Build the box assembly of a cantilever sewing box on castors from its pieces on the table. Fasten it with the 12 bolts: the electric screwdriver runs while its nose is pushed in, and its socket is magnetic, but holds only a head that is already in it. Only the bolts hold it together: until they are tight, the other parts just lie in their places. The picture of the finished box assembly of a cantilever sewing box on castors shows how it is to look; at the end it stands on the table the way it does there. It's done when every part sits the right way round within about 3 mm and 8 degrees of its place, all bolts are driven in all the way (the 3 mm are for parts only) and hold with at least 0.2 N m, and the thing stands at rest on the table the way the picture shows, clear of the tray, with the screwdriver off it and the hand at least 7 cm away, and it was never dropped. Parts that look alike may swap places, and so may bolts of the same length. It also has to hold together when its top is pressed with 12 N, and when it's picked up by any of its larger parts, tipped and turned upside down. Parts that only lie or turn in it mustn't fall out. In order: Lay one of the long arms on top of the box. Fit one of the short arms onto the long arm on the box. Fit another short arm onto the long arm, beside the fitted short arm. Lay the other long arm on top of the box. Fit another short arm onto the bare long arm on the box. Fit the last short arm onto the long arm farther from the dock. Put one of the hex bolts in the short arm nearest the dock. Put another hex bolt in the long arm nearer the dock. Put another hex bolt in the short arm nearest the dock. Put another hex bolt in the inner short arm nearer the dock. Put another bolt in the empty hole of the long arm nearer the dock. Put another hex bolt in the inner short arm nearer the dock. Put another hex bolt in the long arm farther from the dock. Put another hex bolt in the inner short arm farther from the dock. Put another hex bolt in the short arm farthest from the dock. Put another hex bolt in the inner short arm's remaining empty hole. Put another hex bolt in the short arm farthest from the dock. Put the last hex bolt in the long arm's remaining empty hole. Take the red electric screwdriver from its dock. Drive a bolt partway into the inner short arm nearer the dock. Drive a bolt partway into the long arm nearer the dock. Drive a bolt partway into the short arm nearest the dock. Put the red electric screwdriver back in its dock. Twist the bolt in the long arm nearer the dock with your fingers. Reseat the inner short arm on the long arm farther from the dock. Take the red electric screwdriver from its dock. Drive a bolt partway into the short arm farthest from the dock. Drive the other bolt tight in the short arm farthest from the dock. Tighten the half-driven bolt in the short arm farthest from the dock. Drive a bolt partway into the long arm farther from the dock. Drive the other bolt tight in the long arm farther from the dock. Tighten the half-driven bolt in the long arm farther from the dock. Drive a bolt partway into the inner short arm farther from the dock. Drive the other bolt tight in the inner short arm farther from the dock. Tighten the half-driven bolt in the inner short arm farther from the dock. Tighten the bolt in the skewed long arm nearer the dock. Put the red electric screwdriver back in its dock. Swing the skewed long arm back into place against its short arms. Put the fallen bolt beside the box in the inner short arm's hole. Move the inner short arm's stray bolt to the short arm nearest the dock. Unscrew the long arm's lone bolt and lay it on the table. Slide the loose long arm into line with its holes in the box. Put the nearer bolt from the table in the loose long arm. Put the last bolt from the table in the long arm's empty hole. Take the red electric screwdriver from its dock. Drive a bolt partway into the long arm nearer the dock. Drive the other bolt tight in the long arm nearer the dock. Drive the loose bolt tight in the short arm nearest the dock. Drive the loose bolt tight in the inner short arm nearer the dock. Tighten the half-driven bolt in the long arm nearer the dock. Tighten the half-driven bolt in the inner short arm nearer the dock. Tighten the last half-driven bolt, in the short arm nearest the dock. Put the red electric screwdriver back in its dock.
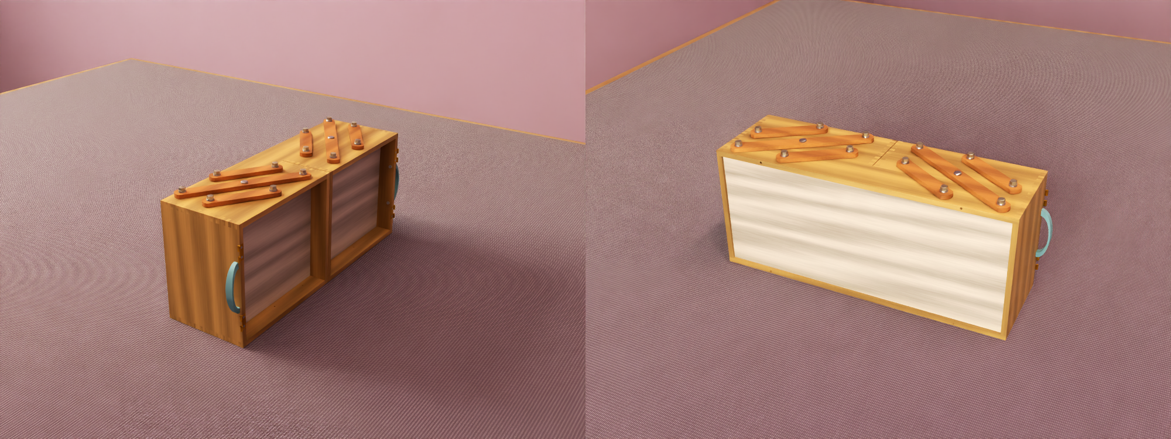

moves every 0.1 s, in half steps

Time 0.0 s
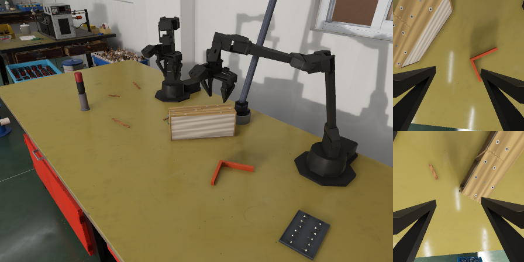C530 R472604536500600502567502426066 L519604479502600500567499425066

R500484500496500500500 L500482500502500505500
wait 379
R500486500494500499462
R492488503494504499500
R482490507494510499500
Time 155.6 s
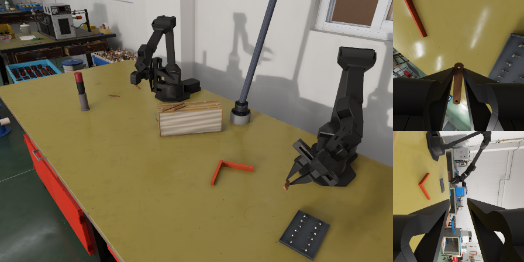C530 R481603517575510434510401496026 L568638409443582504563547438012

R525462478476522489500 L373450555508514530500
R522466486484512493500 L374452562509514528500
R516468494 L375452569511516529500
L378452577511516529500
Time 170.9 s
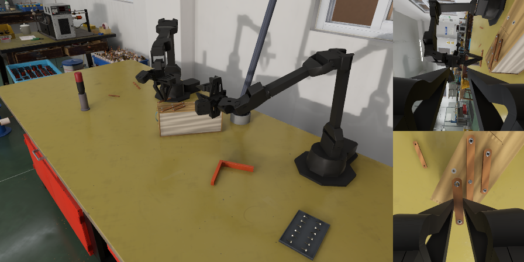C530 R465628530501600501573500432012 L504606505438510578501599488026

R496504500497502512500
hold
R503492499
hold
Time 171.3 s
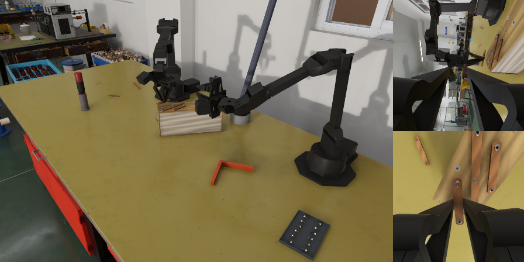C530 R464629530496600501573504431012 L504606505438510578501599488026

hold
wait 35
R505488498
R506486501494500499500
R510484502
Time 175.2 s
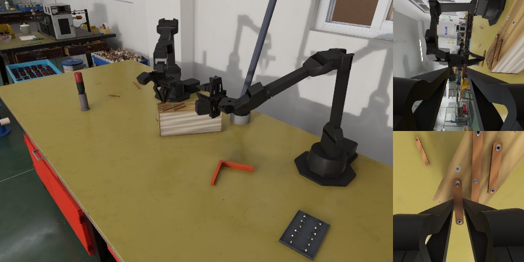C530 R464630530496600501573504431012 L504606505438510578501599488026

R516486507492500499500
R522486510
R524490511490500498500
R524494511
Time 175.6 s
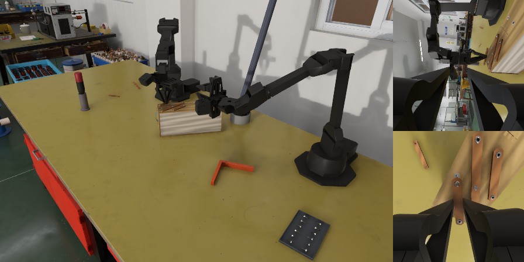C530 R466632532496600501573503431012 L504606505438510578501599488026

R518496508
R515494507
R510490502
R507486499
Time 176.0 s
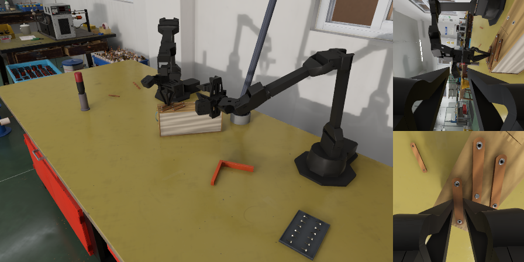C530 R467634533497600500573503431012 L504606505438510578501599488026

hold
hold
hold
hold
hold
hold
hold
hold
hold
hold
hold
hold
hold
R505480498
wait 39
R505480498494500499514
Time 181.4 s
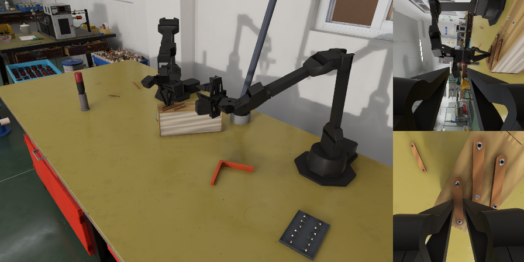C530 R467635533497600500573502431012 L504606505438510578501599488026

R505480498494500499506
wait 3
R504472495492500499500
R502464495
R498456495491502500500
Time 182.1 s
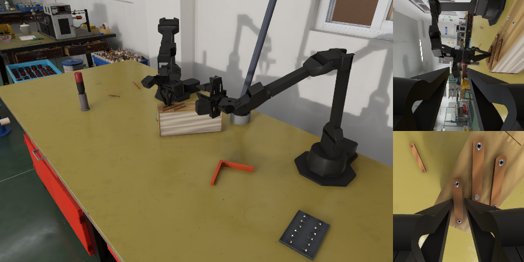C530 R468635533497600500573502431018 L504606505438510578501599488026

R491450496491504500500
R477446503491508500500
R459446513491514500510
R437450524491522500500
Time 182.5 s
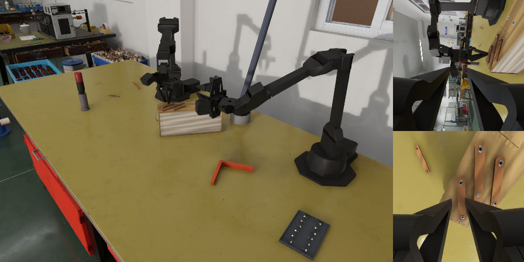C530 R466631534497600501571503430024 L504606505438510578501599488026

R420456537493528501500
R402468553496534500500
R387476561496538500500
R381484572495542502500
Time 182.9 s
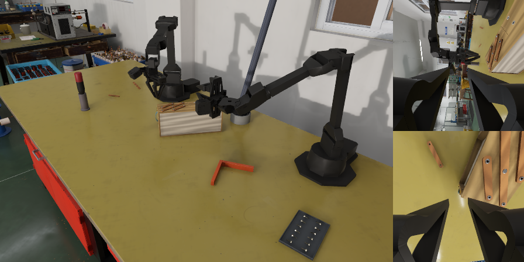C530 R453628541497600501559502420028 L504606505438510578501599488026

R382488579495542502500
R391492587495542502500
R398496590495540502500
R403500595495540502500
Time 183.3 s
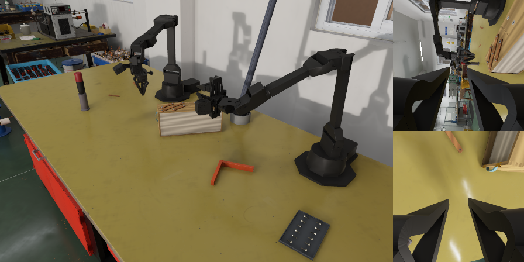C530 R435630554497600501540503408028 L504606505438510578501599488026

R409502597497540503500
R412504605497540503500
R415504611497540503500
R419506617497540503500
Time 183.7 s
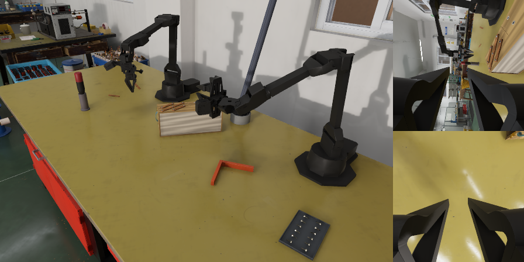C530 R421632570497600502518503402028 L504606505438510578501599488026

R427508621497540503500
R434512624497542503500
R442514625498542504500
R450514627498542504500
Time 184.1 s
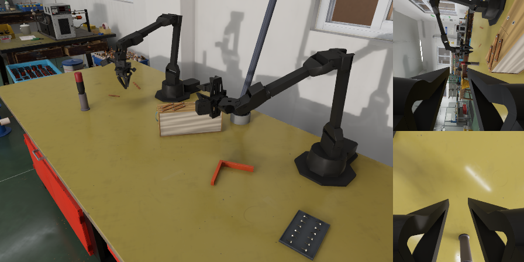C530 R411635587498600503498503400028 L504606505438510578501599488026

R457514630498542504500
R466516631498542504500
R471518634498544504500
R479518635499544502500
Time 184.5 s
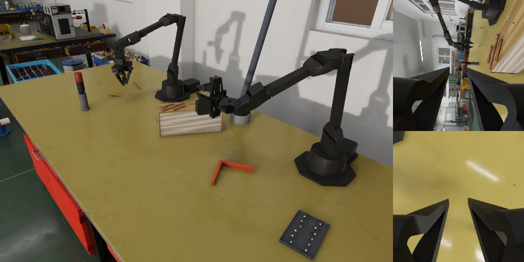C530 R404640610499600504472503404028 L504606505438510578501599488026

R485518636499544502500
R492518636499546502500
R499520635499546502500
R506522634501548503500
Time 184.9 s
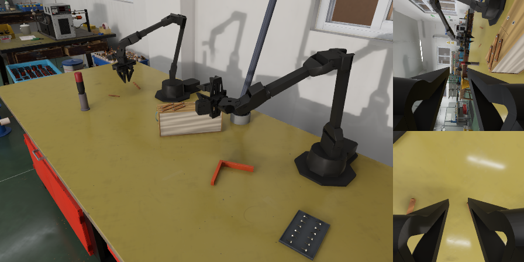C530 R403644631501600504449504414028 L504606505438510578501599488026

R513526633501548503500
R522530628499548502500
R526534623500548500500
R531538608500544500500
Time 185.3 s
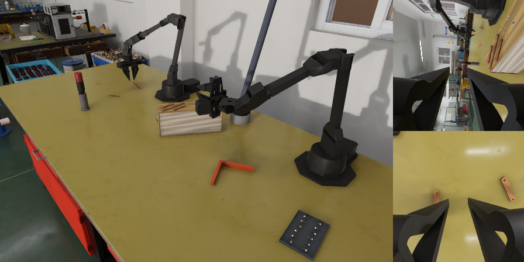C530 R406649652502600503428503431028 L504606505438510578500599488026

R530542590500538500500
R526544569500530500500
R519542550499522502500
R510536531
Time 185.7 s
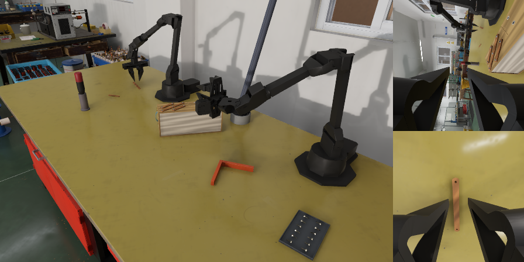C530 R411656664503600502416504445028 L504606505438510578500599488026

R505526518
R500516509
R500508504
hold
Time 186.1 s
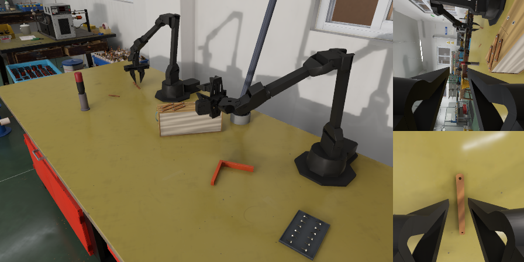C530 R411659666502600502415503447028 L504606505438510578500599488026

hold
hold
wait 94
R497498501
R497504497
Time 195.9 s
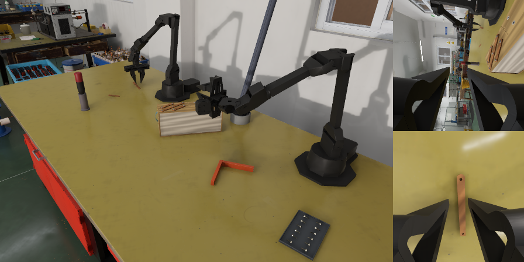C530 R411660666503600502415503447028 L504606504438510578500599488026

R498512490499500502500
R498520486497502501500
R494526484
R496526485498502499500
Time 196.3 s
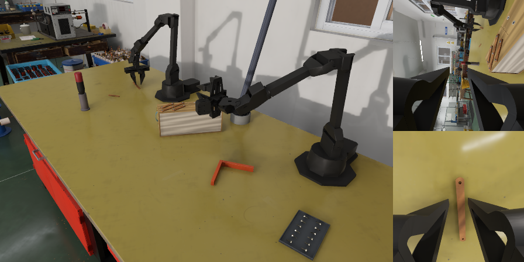C530 R411662665503600501415503448028 L504606504438510578500599488026

R497524488498500499500
R498516490
R496510494
R497504497499500502500
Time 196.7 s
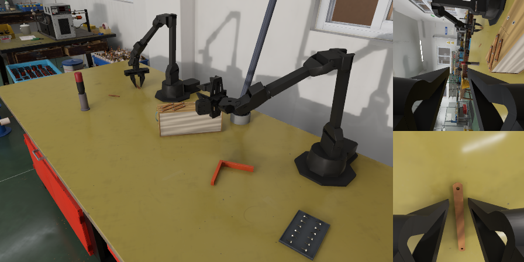C530 R411666663503600500415503448028 L504606504438510578500599488026

hold
hold
R496500498499500502481
hold
hold
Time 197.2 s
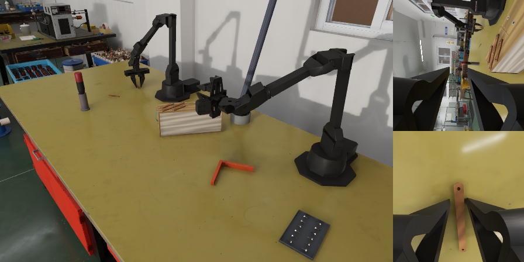C530 R412666664504600500414504449020 L504606504438510578500599488026

hold
hold
hold
R488500492500498504496
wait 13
R488498492
R489490495 L496476505501498507500
R488478497502500505500 L489478510501496507500
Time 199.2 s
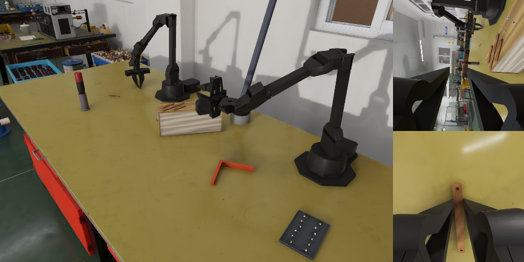C530 R413666664504600500414504449012 L504606504438509578500599488026

R485464493500496504500 L478482519501492507500
R483448488499494506500 L470486528501490507500
R477438472495488511500 L465488530501486507500
R475432452490480513500 L463486529502484505500
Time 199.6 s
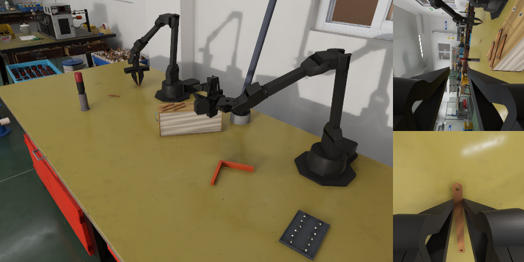C530 R412660661504600497416502446012 L500607507433509573500599488026

R472436426483472514500 L468484523502486505500
R471440404478468514500 L474482519502490505500
R473448385473464516500 L482482512
R478452372471462516500 L488480508501496507500
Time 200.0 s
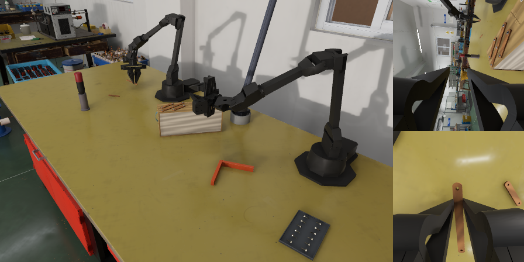C530 R409653646500599485427490433012 L496608510429509570501599488026

R486454369470460517500
R494458366469460515500
R502460367469460515500
R509462366468460512500
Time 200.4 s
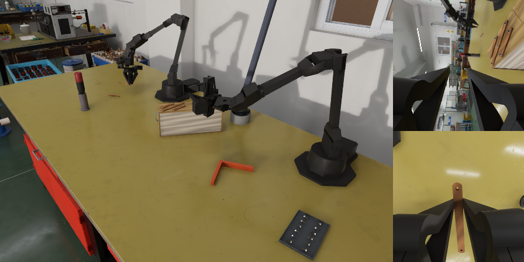C530 R408647625498595469444473422012 L496608510428509569501599488026

R517462368468460512500
R522462367466460511500
R526464367466462511500
R528464368466464511500
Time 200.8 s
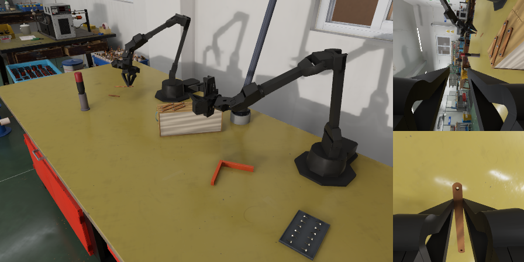C530 R412643605502588453463457418012 L496608510428509569501599488026

R533462368466464511500
R538458370465464511500
R544456371465464509500
R549454371464464508500
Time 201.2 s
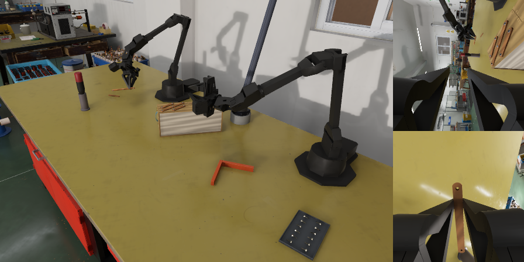C530 R418638585510579439481441421012 L496608510428509569501599488026

R554456373464466506500
R560456376464466506500
R564452382464468506500
R567448385463468505500
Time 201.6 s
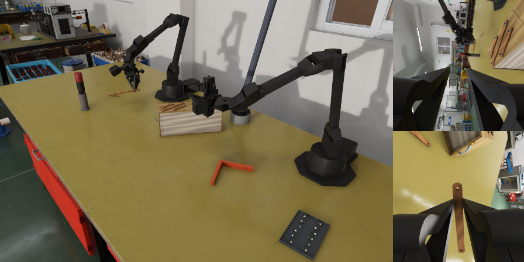C530 R429633567521567429497428431012 L496608510428509569501599488026

R572446388462468503500
R575444391462468503500
R583442392462470501500
R587438394461470500500
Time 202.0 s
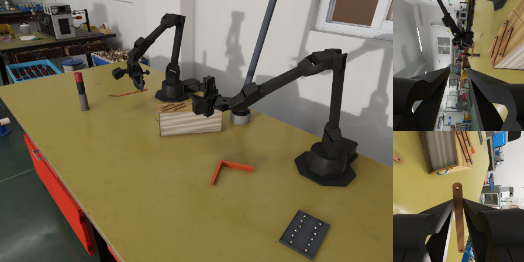C530 R441626551534553422508416446012 L496608510428509569500599488026

R593436399461472498500
R598436403460472497500
R602434410460474495500
R606430414459472493500
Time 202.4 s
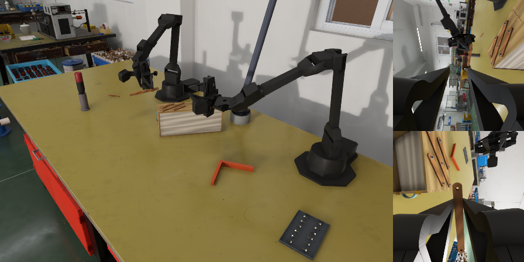C530 R457619537548537420513407465012 L496608510428509569500599488026

R610426420460474491500
R611426427461474489500
R613428432461476489500
R614430437464476488500
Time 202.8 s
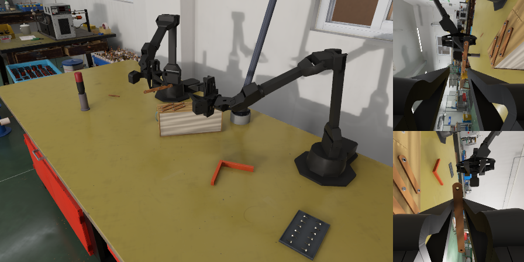C530 R474610526560519422512402485012 L496608510428509569500599488026

R607434441465480489500
R601438444470482489500
R585448448474486490500
R569456454480490491500
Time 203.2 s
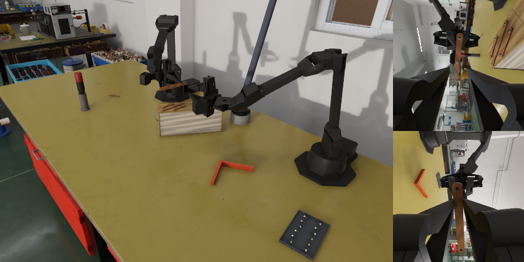C530 R488605519567507427508400498012 L496608510428509569500599488026

R549464465
R532470473
R517474481
R508476486491500500500
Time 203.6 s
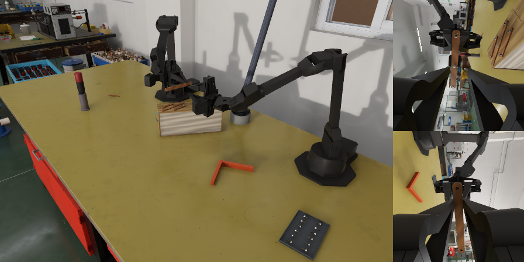C530 R494603514569503428505400501012 L496608510428509569500599488026

hold
hold
R506478496
hold
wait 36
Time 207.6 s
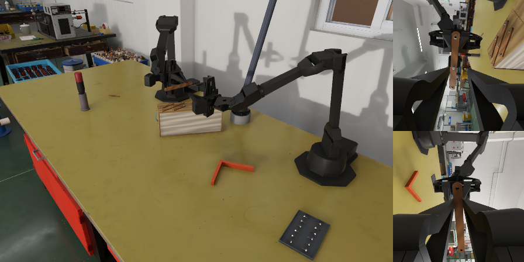C530 R494603514569502428506400502012 L496608510428509569500599488026

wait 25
L496476509502502505500
L492474514500504504500
L487472520499506506500
L480468526498508505500
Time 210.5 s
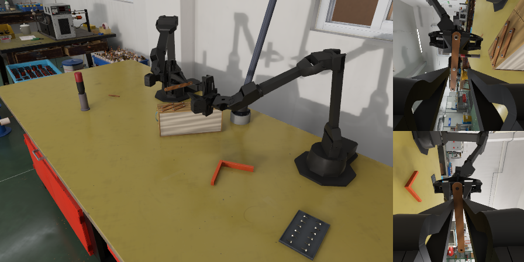C530 R494603514569502428506400502012 L495607511429509570500599487026

L475468531495508506500
L474466534495508506500
L476468533
L481470529
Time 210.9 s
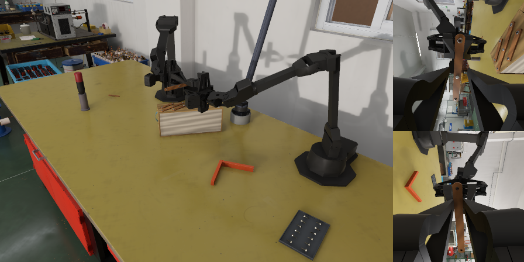C530 R494603514569502428506400502012 L491606515431511572499599484026

L486474522
L488476517
hold
L496474509502502505500
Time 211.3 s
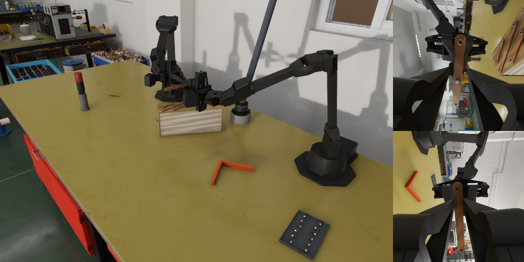C530 R494603514569502428506400502012 L490606516432511572499599484026

L497474507
hold
hold
L499474506502502505483
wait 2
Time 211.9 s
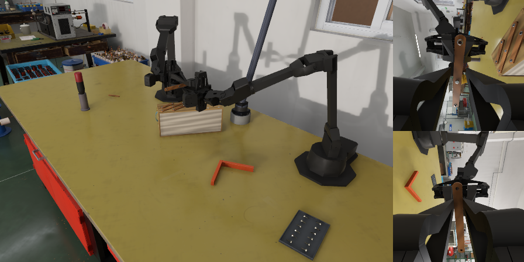C530 R494603514569502428506400502012 L490606517432511572499599484018

hold
L498474505
hold
L498474505502502505496
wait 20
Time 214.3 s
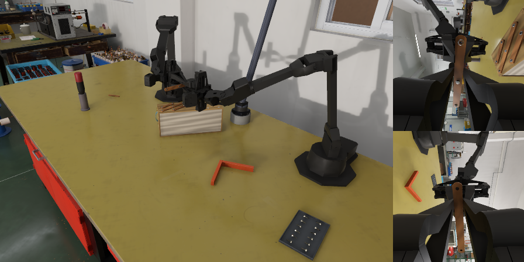C530 R494603514569502428506400502012 L490606517432512572499599484012

R504480500494498499515
R504480500494498499514 L499474506
L500472504
R498480505 L502472501
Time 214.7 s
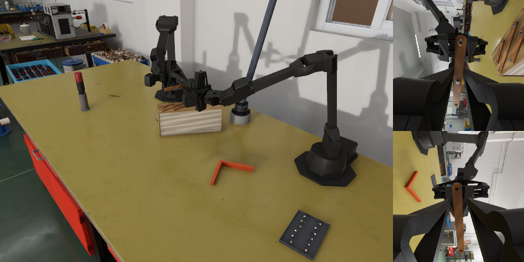C530 R494603514569502428505400502026 L490606517432512572499599484012

R489480515496500500500 L506472496502504505500
R471484531497502501500 L511476494499510506500
R450486548501504503500 L514480493494518508500
R434488565504506506505 L518488495487530510500
